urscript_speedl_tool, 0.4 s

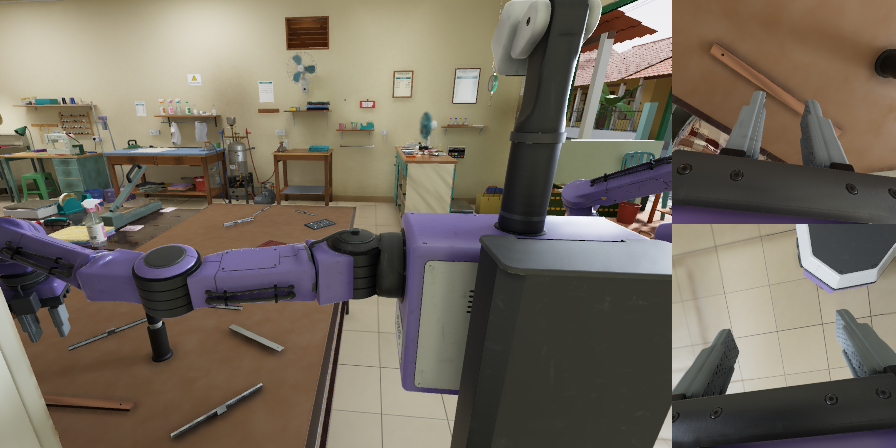R 635 405 747, -4 91 -42, -99 0 10, 94. L -586 420 558, -5 99 11, 93 1 36, 36. Base. Camera 581, 0 33 95, 100 0 0

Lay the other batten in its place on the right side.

speedl(in_tool([0.000, 0.000, 0.000, 0.00, 0.00, 0.00]), a=5) # right
rq_move(0) # right
speedl(in_tool([-0.005, -0.091, 0.140, 0.35, 0.36, -1.44]), a=5) # left
rq_move(158) # left
set_base([0.000, 0.000, 0.000])
